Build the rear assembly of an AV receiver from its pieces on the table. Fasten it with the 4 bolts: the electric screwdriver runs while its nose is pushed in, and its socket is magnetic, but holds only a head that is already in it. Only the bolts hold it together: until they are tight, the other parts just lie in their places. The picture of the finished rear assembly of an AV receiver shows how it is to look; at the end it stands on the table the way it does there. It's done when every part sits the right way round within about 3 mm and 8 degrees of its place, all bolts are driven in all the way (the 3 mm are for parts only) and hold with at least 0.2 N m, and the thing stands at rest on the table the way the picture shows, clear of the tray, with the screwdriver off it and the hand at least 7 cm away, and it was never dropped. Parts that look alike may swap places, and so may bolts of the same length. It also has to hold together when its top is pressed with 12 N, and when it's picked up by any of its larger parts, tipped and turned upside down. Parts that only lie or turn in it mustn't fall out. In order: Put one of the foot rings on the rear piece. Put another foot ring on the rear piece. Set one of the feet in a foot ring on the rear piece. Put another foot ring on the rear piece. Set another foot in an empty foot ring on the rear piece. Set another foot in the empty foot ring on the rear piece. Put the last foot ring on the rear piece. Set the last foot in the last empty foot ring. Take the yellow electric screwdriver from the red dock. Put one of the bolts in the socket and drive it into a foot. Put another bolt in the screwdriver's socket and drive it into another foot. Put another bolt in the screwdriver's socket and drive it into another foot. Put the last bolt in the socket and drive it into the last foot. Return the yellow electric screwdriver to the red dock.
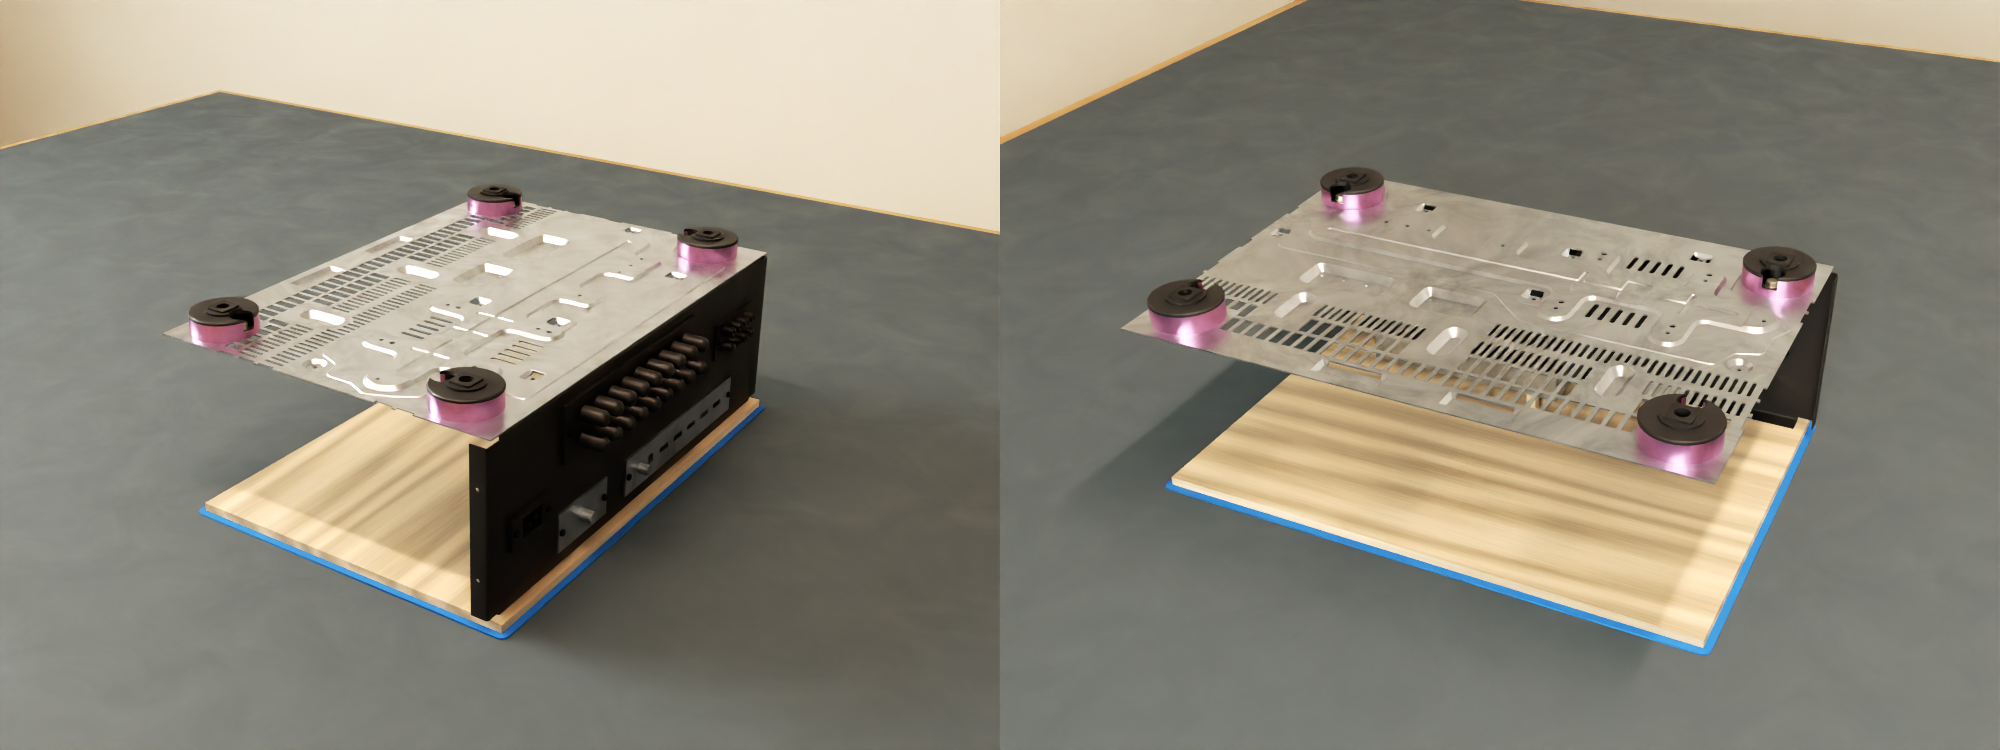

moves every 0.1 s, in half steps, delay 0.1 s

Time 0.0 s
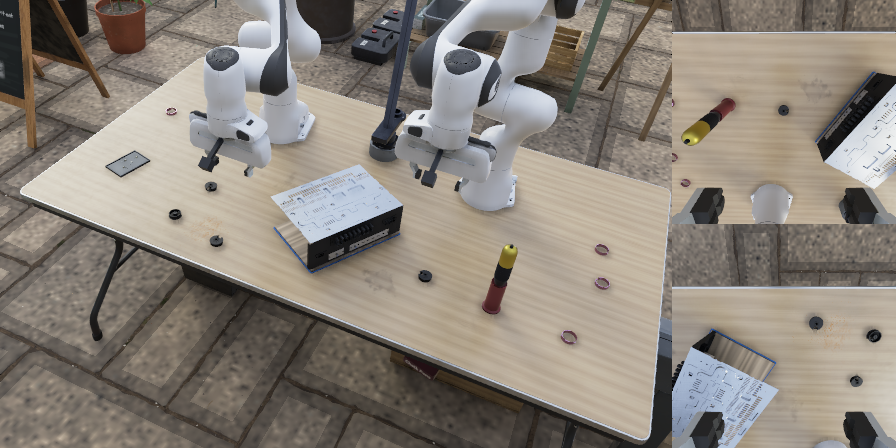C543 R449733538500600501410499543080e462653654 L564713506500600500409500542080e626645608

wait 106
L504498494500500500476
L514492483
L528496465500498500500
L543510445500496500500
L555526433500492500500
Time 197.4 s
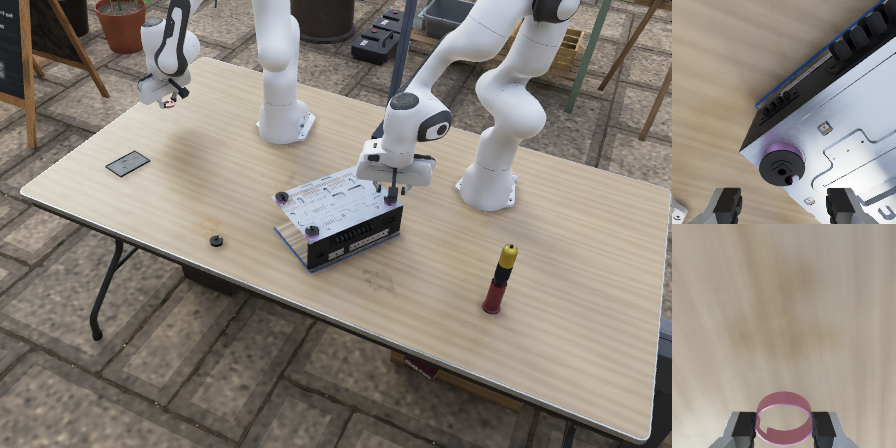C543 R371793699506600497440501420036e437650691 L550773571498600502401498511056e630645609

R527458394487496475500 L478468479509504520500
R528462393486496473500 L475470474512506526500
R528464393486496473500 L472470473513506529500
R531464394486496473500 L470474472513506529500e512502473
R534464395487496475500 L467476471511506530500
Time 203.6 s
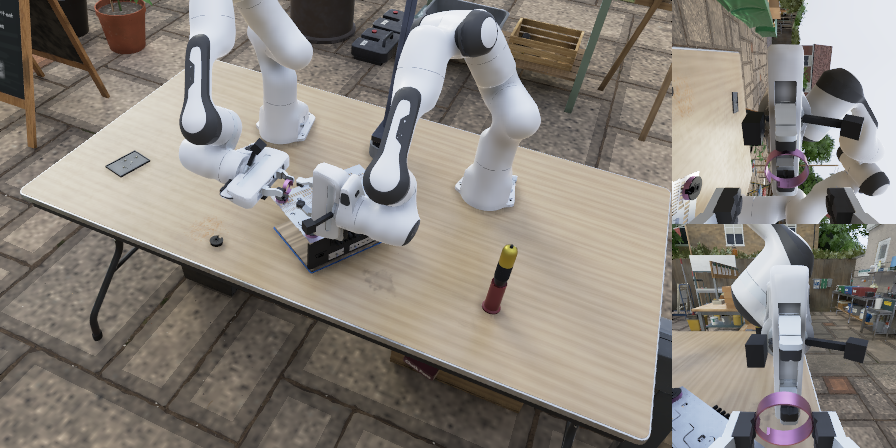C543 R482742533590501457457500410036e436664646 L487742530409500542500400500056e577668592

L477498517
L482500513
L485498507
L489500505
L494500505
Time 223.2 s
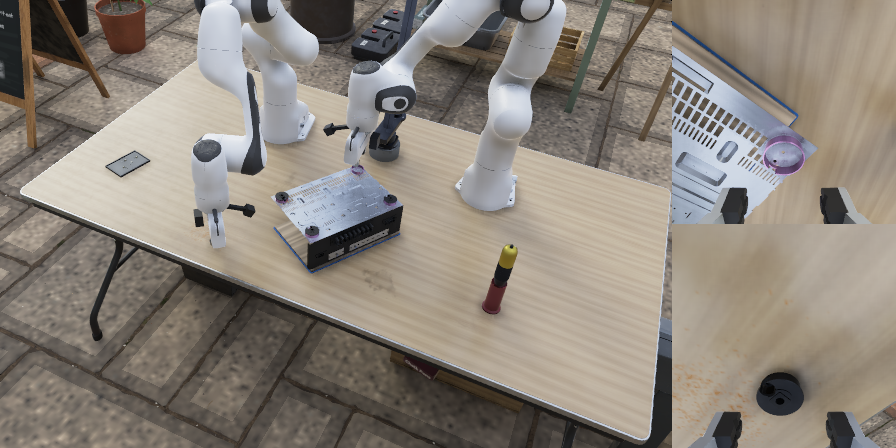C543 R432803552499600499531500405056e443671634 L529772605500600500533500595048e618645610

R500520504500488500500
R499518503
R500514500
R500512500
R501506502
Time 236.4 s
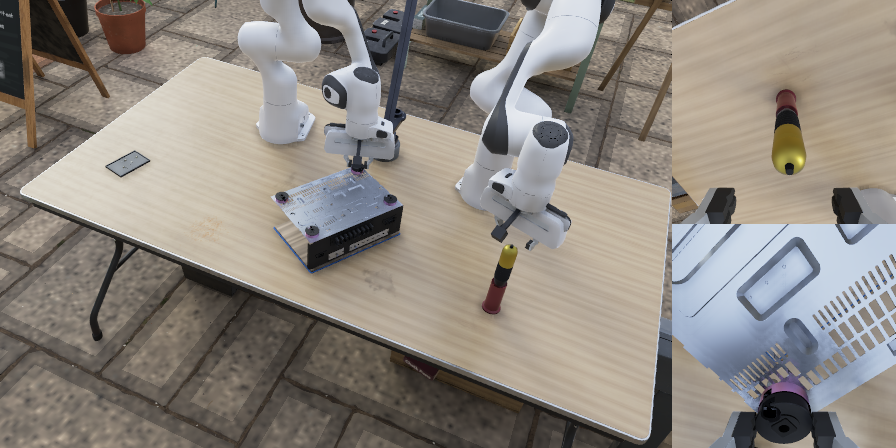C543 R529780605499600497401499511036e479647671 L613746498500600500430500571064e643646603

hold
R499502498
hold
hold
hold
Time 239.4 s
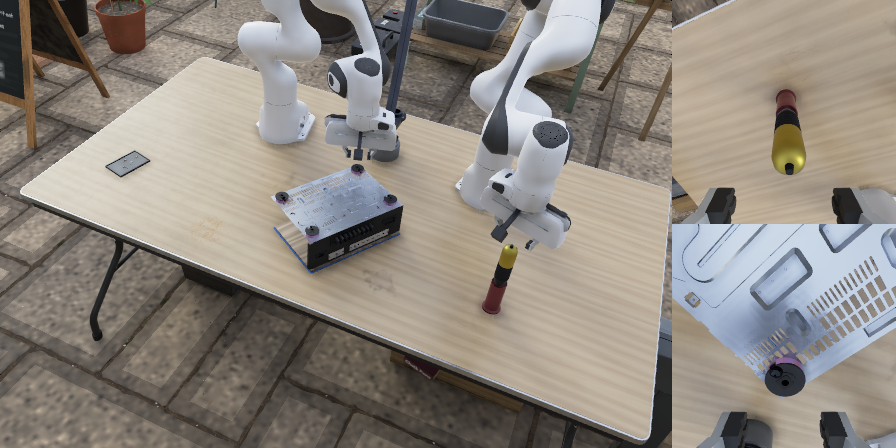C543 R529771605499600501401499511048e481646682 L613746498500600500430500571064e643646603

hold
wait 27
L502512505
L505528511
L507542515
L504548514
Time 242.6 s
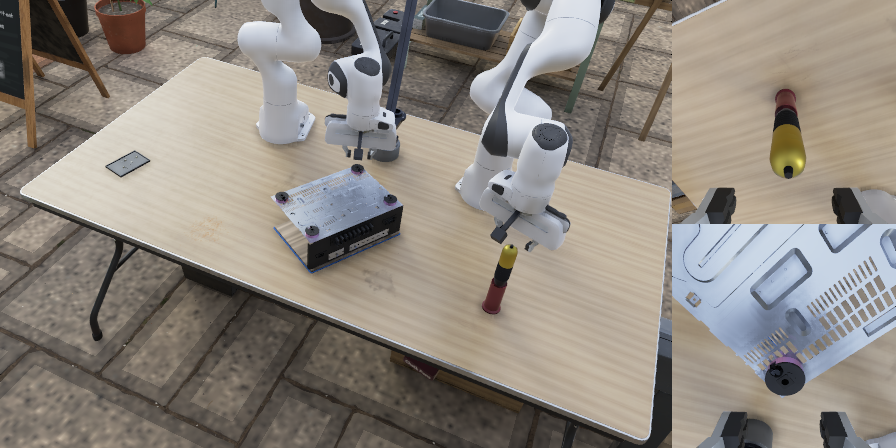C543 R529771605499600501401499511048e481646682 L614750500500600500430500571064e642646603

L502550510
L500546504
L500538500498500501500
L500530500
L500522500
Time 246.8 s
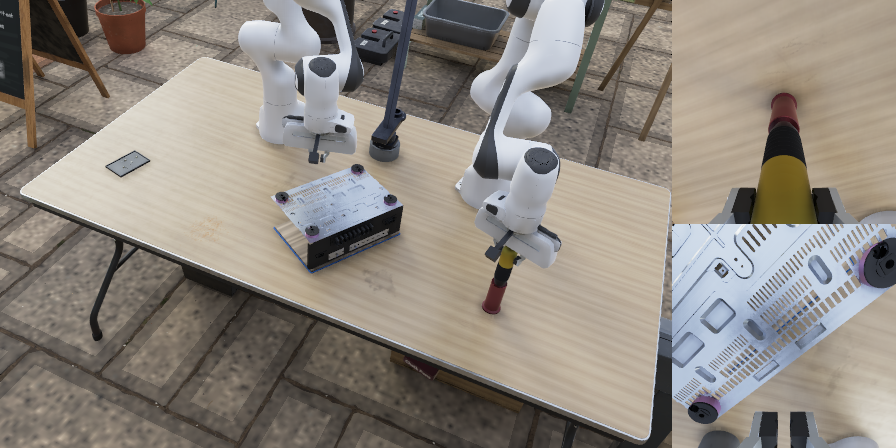C543 R495765589500600502401499517008e476645682 L614764501500600500430500571037e634646597

R394504473498506501500
R393504478499506503500
R395506482501506502500
R395508486500508500500
R393508491498508501500
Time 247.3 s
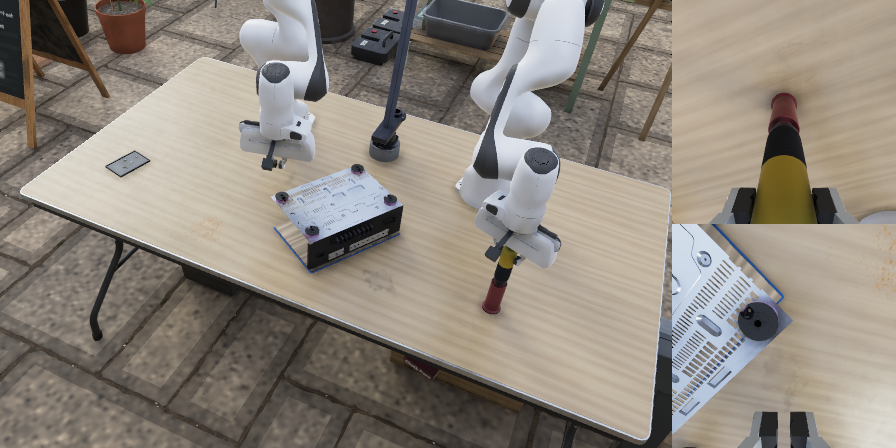C543 R470766583500600502402500521008e471645678 L614764501500600500430500571037e634646597

R392510494499506503500
R392510498501506502500
R392510503500506500500
R391510507498508501500
R394512513498508501500
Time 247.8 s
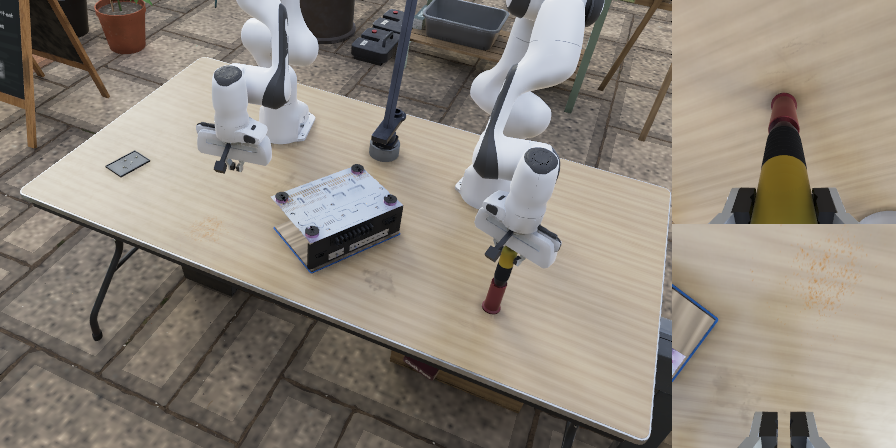C543 R441768582500600502404500527008e464646672 L614764501500600500430500571037e634646597

R395514519499506503500
R395514525501506502500
R398516531500506500500
R398516533500506500500
R399518539501508502500
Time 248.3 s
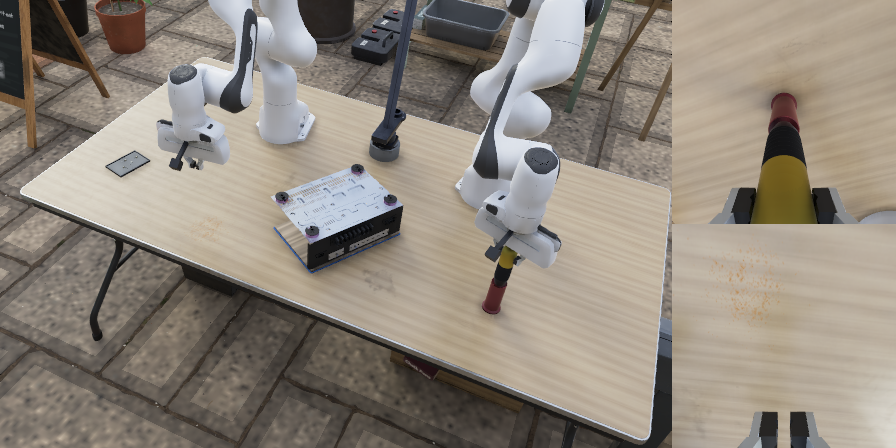C543 R413772587500600501405500532008e455648669 L614764501500600500430500571037e634646597

R400518545501508502500
R402518551498506501500
R407518555498506501500
R410520558501506502500
R413520559501506502500
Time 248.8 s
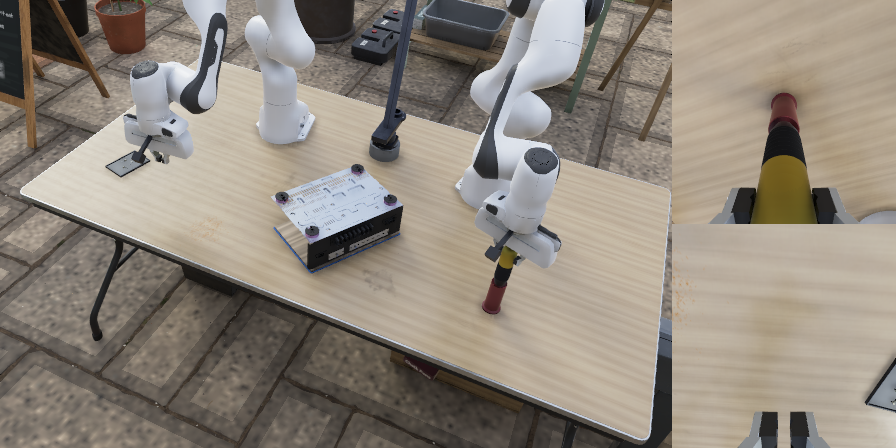C543 R387776600501600501407500537008e446650666 L614764501500600500430500571037e634646597

R416522562500506500500
R418522566498506501500
R421524569501504502500
R422526570501504502500
R429528565
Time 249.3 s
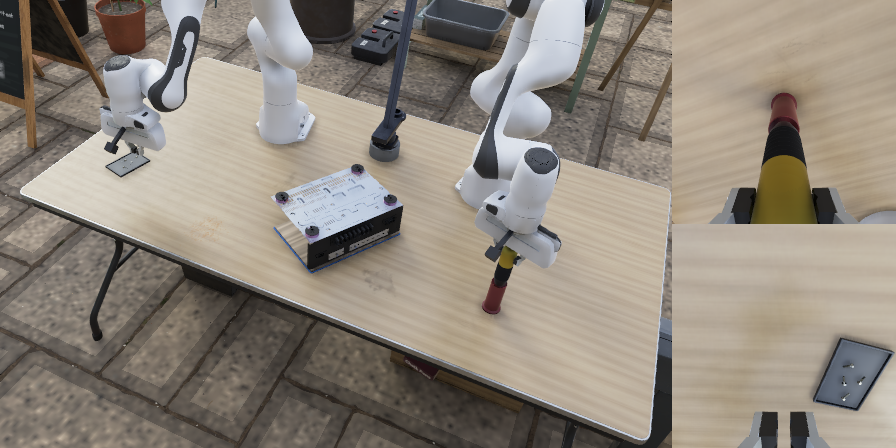C543 R363783618500600501409500542008e434655666 L614764501500600500430500571037e634646597

R437530559
R453526546
R466522533
R479520521
R488518512
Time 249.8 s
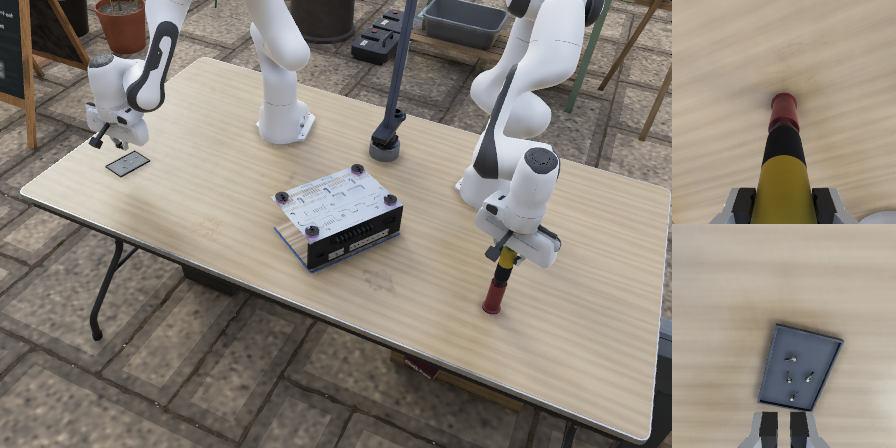C543 R350789630500600501409500542008e426659666 L614764501500600500430500571037e634646597

R495512504
hold
hold
hold
hold
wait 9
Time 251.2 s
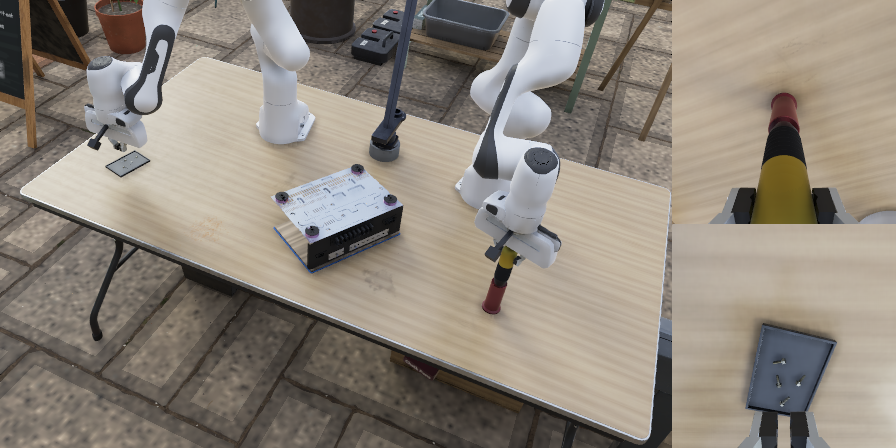C543 R348792632500600501409499542008e424661665 L614764501500600500430500571037e634646597

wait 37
R500502500
R503510501500496500500
R507524506500490500500
R511536506500484500500
R511540506500482500500
R509534505500486500500
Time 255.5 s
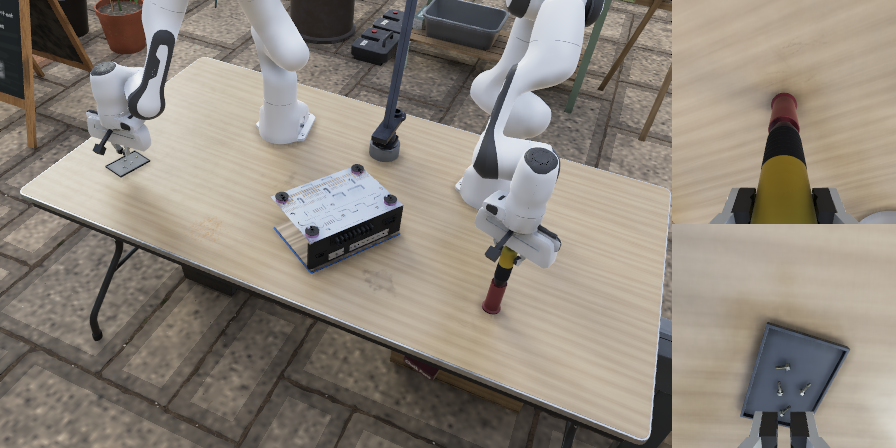C543 R350797633500600501406500535008e422662665 L614764501500600500430500571037e634646597

R507528506500490500500
R504520505498494501500
R503516503500496500500
R501510502
R502504499500500500500
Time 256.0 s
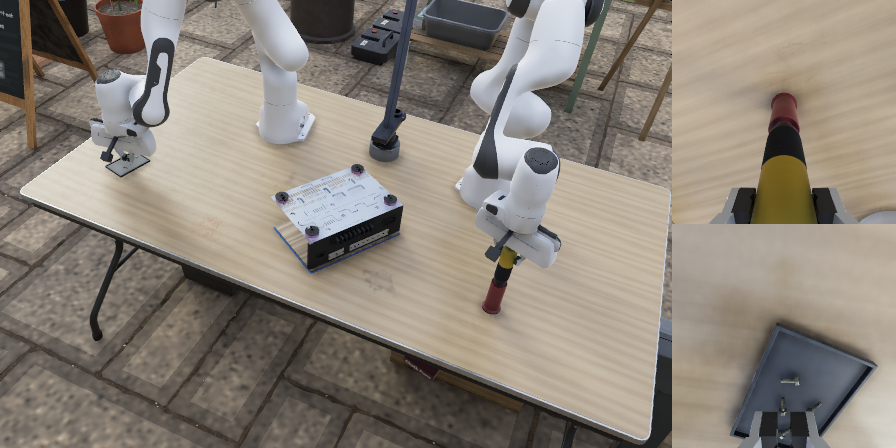C543 R351804634500600501404500527008e419665664 L614764501500600500430500571037e634646597

hold
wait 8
R500502500
R500510500
R501518502500498500500
R501520502
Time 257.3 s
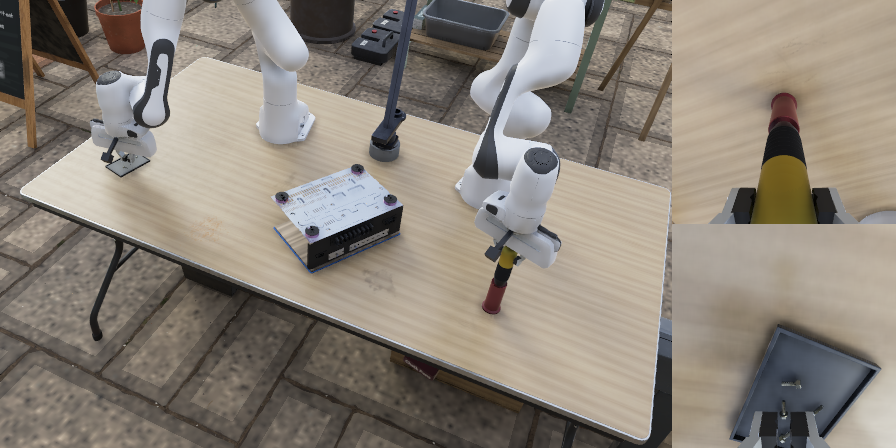C543 R351804634500600501404500528008e418666664 L614764501500600500430500571037e634646597

R501514502
R500508500
R501506502
R500506500
R498504501
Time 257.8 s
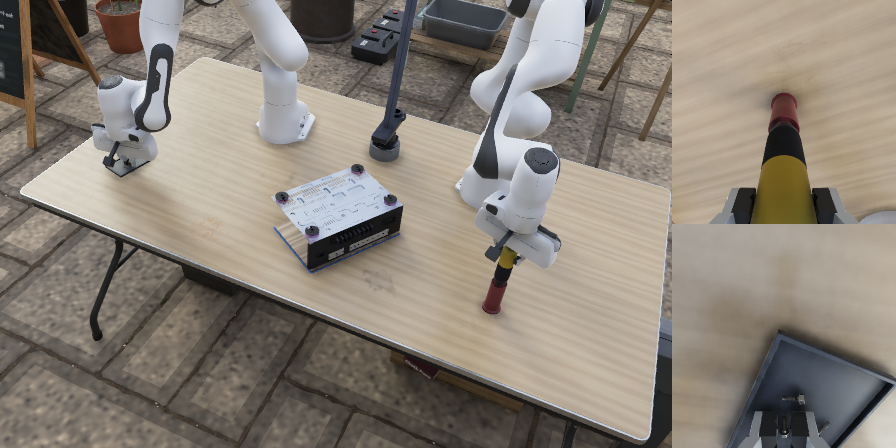C543 R352808634500600501404500527008e416668663 L614764501500600500430500571037e634646597

hold
hold
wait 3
R500500500500500500492
hold
hold
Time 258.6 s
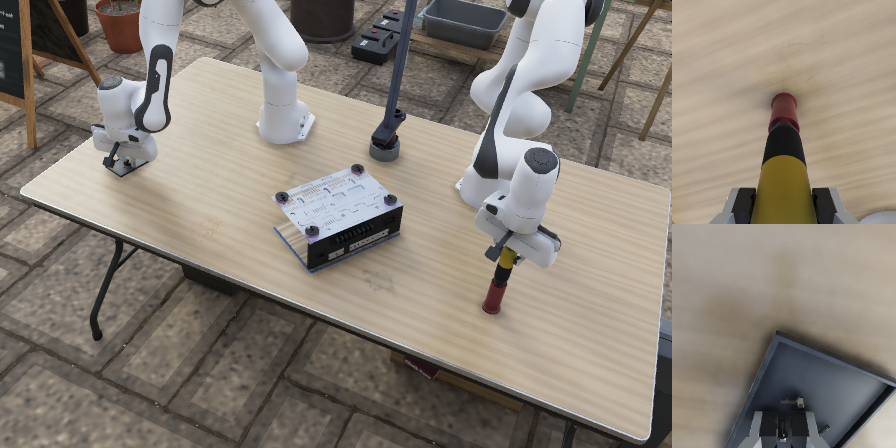C543 R351809634500600501404500527008e416668663 L614764501500600500430500571037e634646597

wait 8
R500500500500500500509
hold
hold
hold
hold
hold
hold
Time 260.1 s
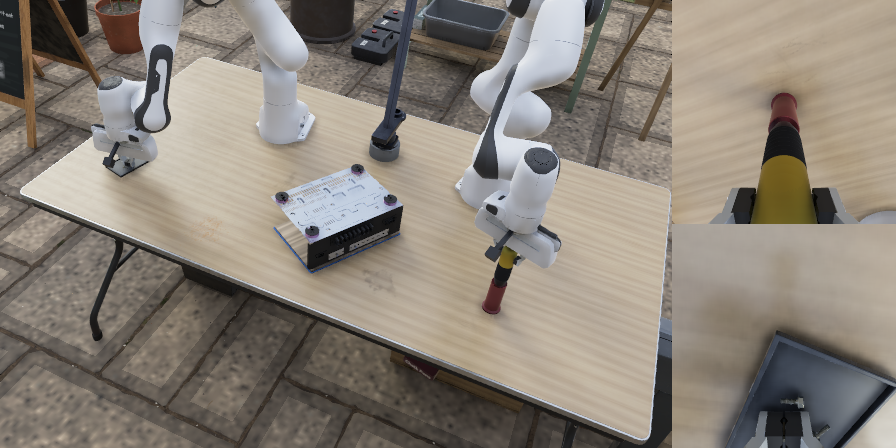C543 R351809634500600501404500527002e416668663 L614764501500600500430500571037e634646597

R500500500500500500509
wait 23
R500494500 L500488500
R500482500 L498468501e534500517
R504468498500502500500 L500438500
R512458497501502497500 L499410498
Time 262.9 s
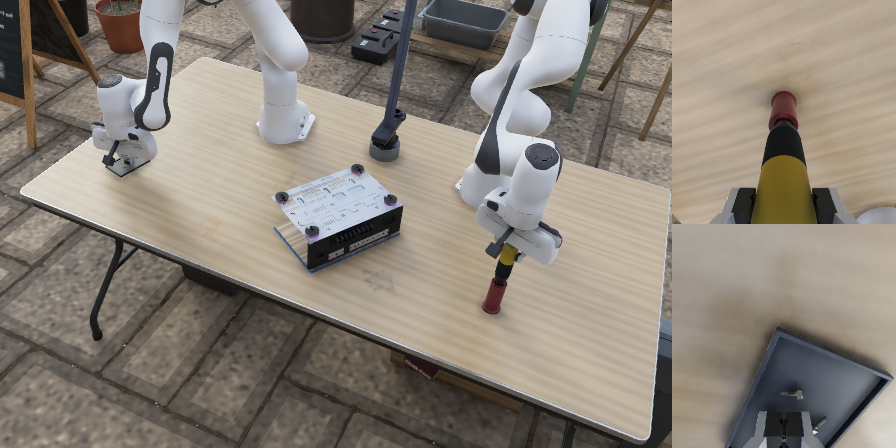C543 R352806635500600501404500527002e417667663 L614760502500600500430501571037e637646598

R525454493500506491500 L502398499
R543454487502512484500 L503396501
R555456482504516479500 L491404509
R563462478507520473500 L470414520500502500500
R567466478508522468500 L444426536500504500500
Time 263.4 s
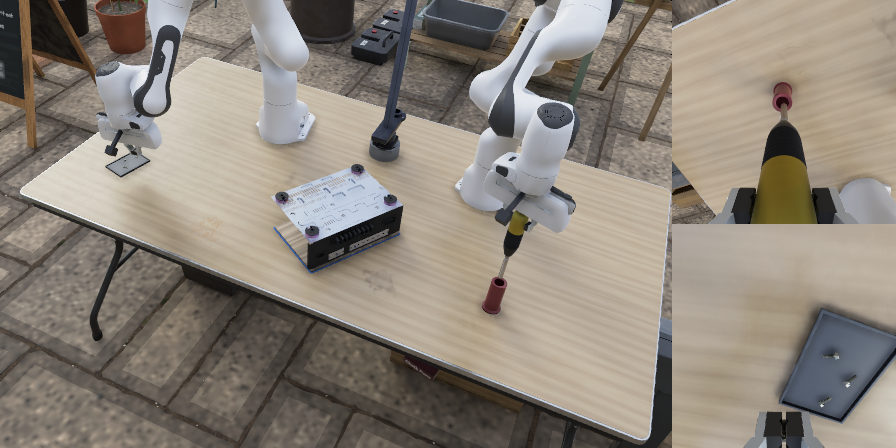C543 R361794631512599502408510537002e426659666 L613735503500600499429501571037e651647610

R568468476509524465500 L428438544502506499500e525508522
R570470475511524466500 L417448551502510499500
R572474474511522466500 L411458556501510502500
R572476474512522468500 L408464559501510502500
R572478474514522467500 L408468559500510500500
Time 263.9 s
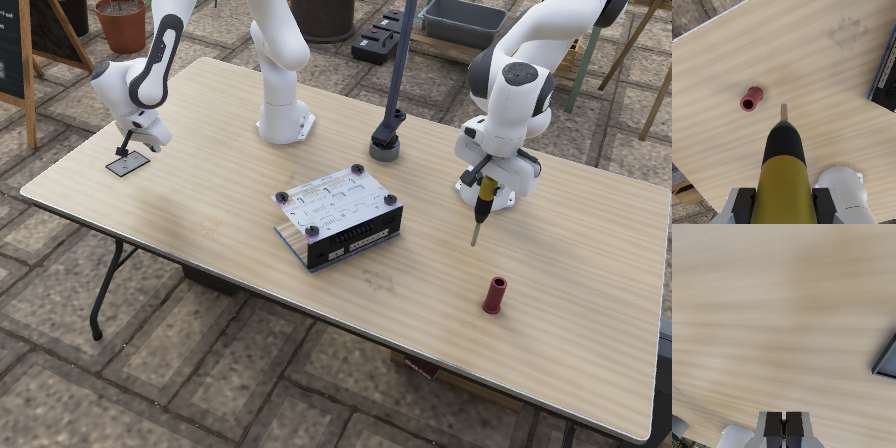C543 R382786625543590505426532559002e432656667 L591721517500600499435500576037e657649616

R574480473516520467500 L406470560500512500500
R573480476516520467500 L408470559501510502500
R573478478516518468500 L411472560501510502500
R573480478519518469500 L411474560500510500500e488496488
R575480477519516469500 L407478562500510500500
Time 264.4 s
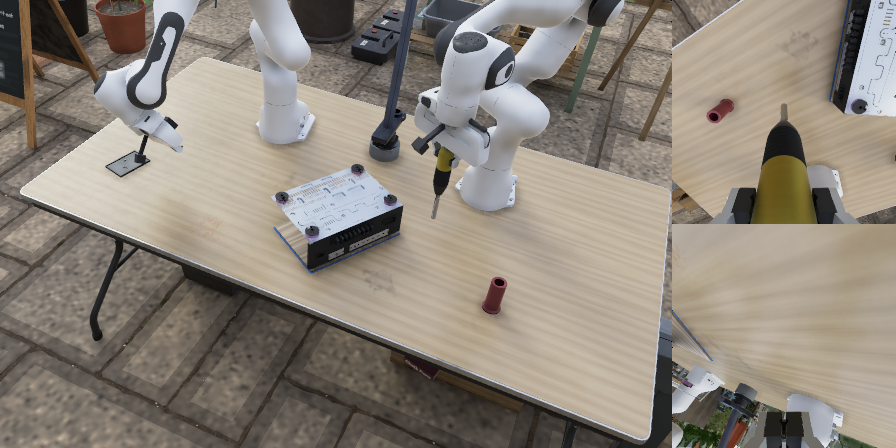C543 R401780618567574507449539576002e434656665 L568714533500600499442501581037e654648616

R575482477520516467500 L405480563503510501500
R573482476521516469500 L405480563503510501500
R572482474523514468500 L407482562500510500500
R572482474523512468500 L406484560500510500500
R573484476523512468500 L404486559500510500500
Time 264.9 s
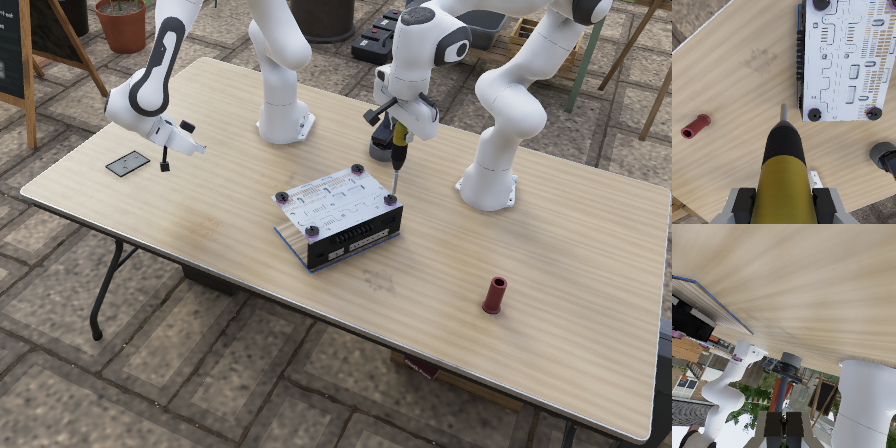C543 R418776613584554509468535588002e433657662 L545710547501600499448501586037e647646613

R571484477524512470500 L406488558501510502500
R571484477524510470500 L407490557501510502500
R572486474525508469500 L409490556500508500500
R570486475525508469500 L406490560500510500500
R571486477525506469500 L406492560501510502500
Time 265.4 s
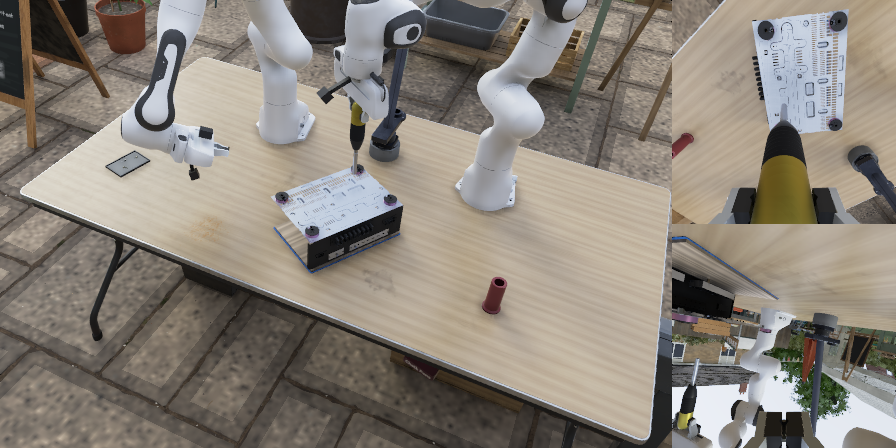C543 R439771606596525510486518597002e431661656 L518707564501600500457500590037e629645610

R573484476524504471500e486518480 L406492558501510502500
R576486474523502474500 L406494558500510500500
R572488474521504478500 L408496559498508501500
R568490476514502483500 L409498556499508503500
R562490476508502490500 L409498556501506502500
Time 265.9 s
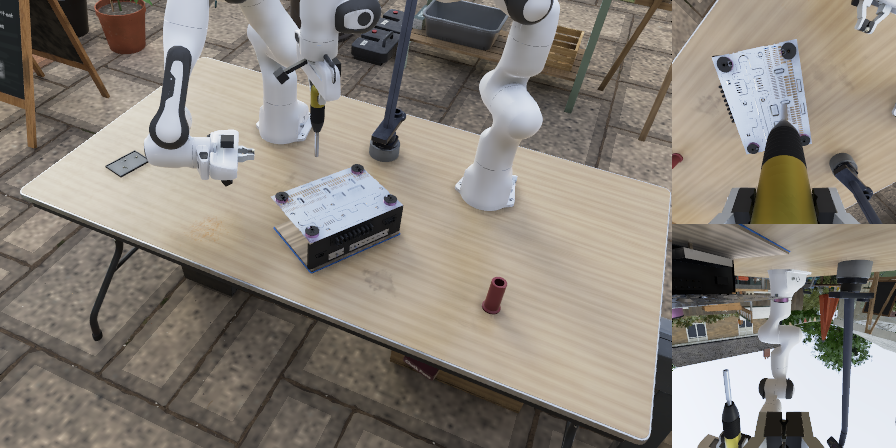C543 R456768600599503510490502600002e429664651 L496706578501600499463501593037e614646608

R555492477504500494500 L411502551500504500500
R546492481 L418508546
R537494485 L433514537
R530496489 L449516528
R523498492 L465514516
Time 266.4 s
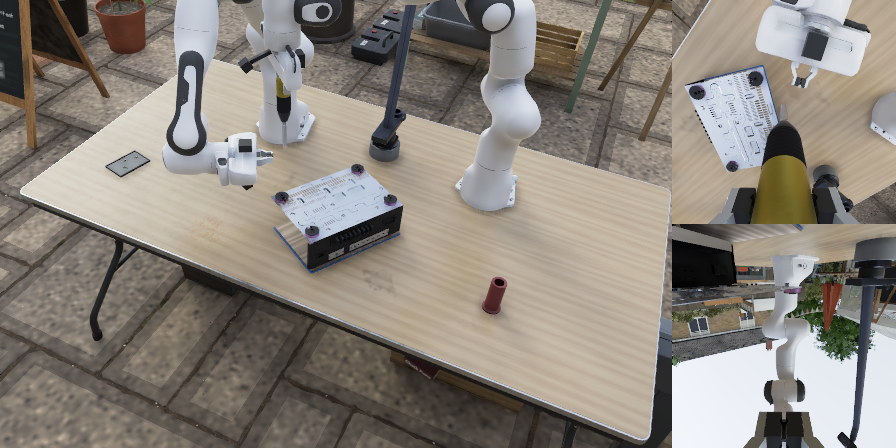C543 R470766594599499510490500600002e433664648 L474709591501600499466501594037e593654608

R516496493 L475514509
R513496494 L486510504e488506508
L495504502
hold
hold
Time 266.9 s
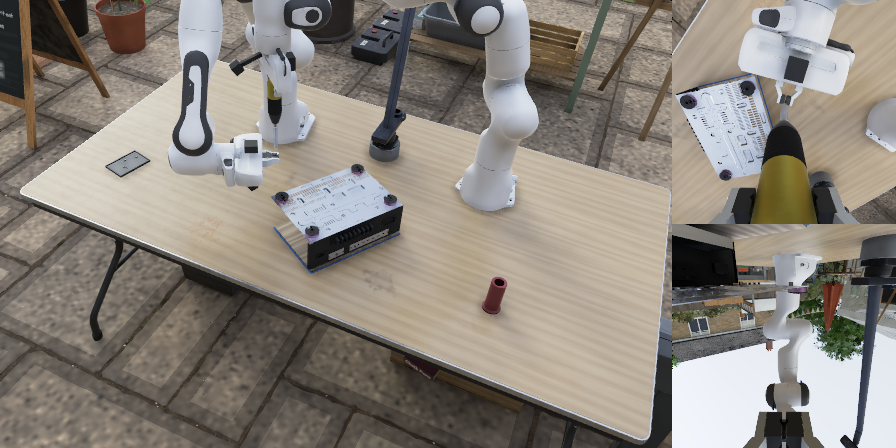C543 R472765593600499510490500600002e434663648 L470711593500600499466501594037e590655609

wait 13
L500500500
L501510502
L502518504
L502520504
L502516504
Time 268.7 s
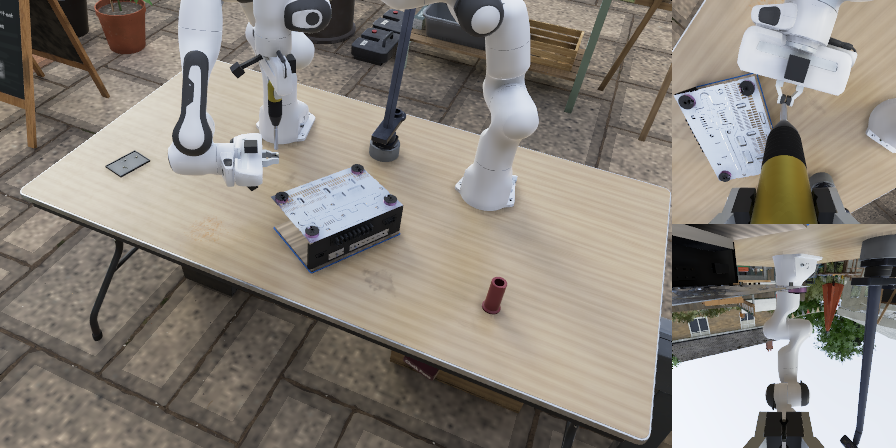C543 R472765593600499510490500600002e434663648 L471714593500600499466501594037e590655609

L501512502
R500498500 L499508503
L500506500
L500506500
L500508500
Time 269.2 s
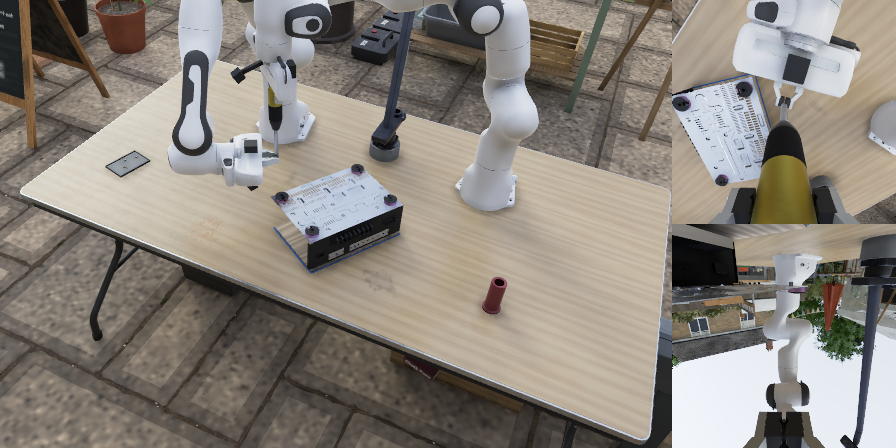C543 R472765593600499510490500600003e434663648 L471717593500600499466501594037e590655609

R500500500500500500509 L502508499
L504502500
L504500500
L504500500
hold
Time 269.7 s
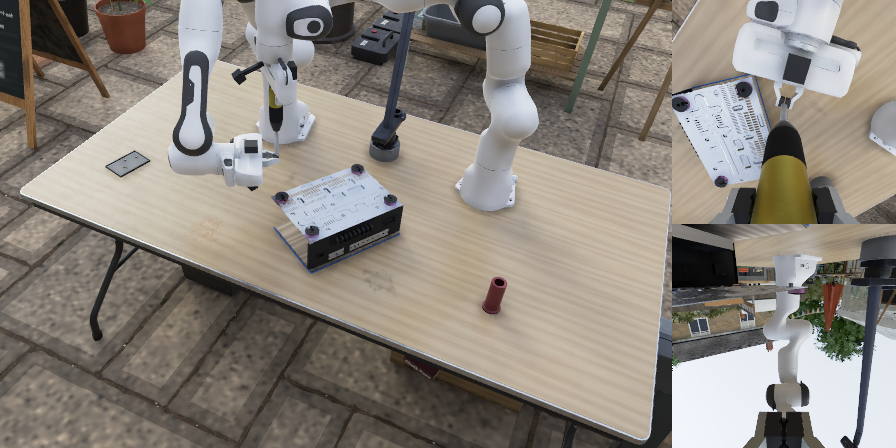C543 R472765593600499510490500600003e434663648 L471718593500600499466500594037e590655609

L503500501
L503500501
hold
L499500503
R500498500
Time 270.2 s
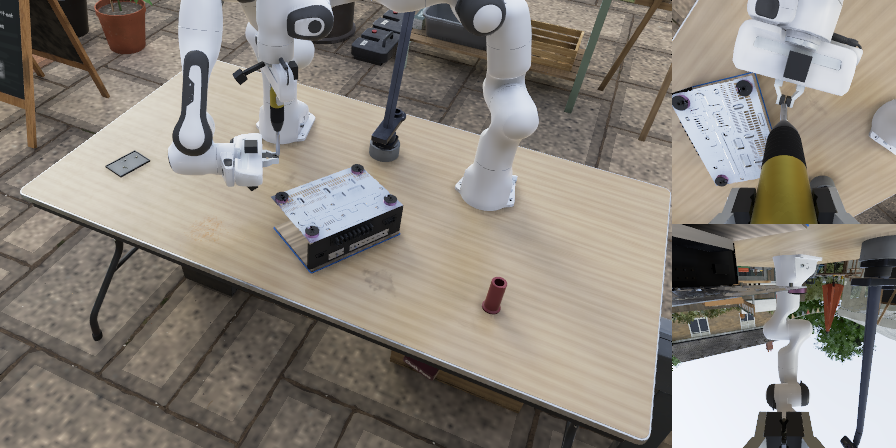C543 R472765593600499510490500600003e434663648 L472718593500600499466501594037e591655609

L496500502
L497500499
R500498500 L497500497
L500500496
L500502496501500502500
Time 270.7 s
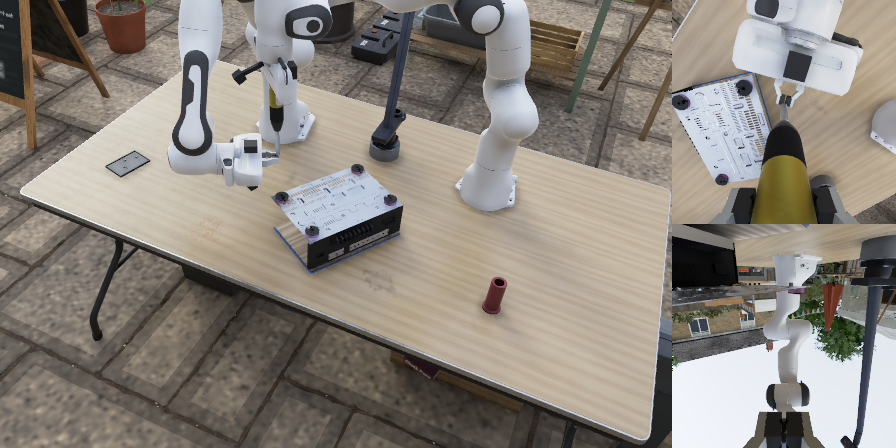C543 R472765593600499510490500600003e434663648 L471718593501600499466501594037e590655609

L503502497
L504502498
L505500502
hold
L500502504
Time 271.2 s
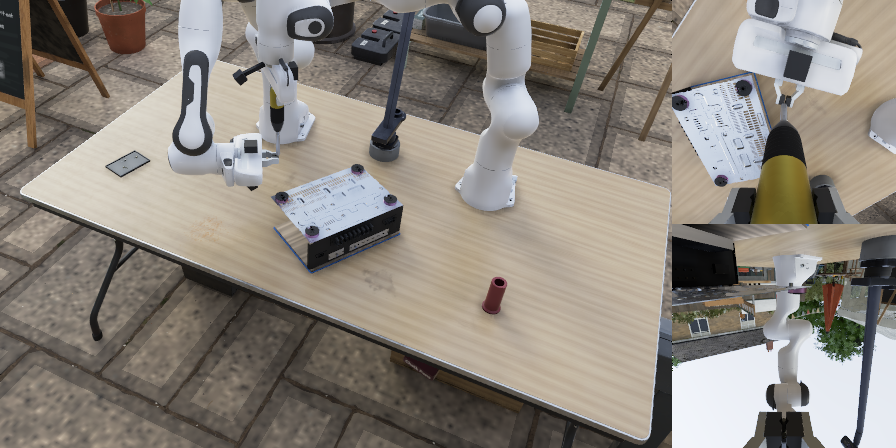C543 R472765593600499510490500600003e434663648 L472718593500600500466500594037e591654609

L498502505
L495502504
hold
L497502499
L501502497
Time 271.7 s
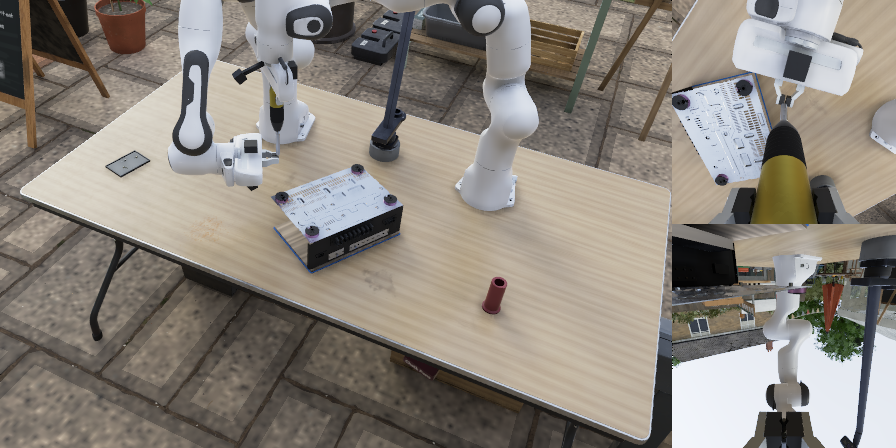C543 R472765593600499510490500600003e434663648 L471718594501600499466501594037e590655609

L501504497
L502506499
L500508500
L500508500
L498508501
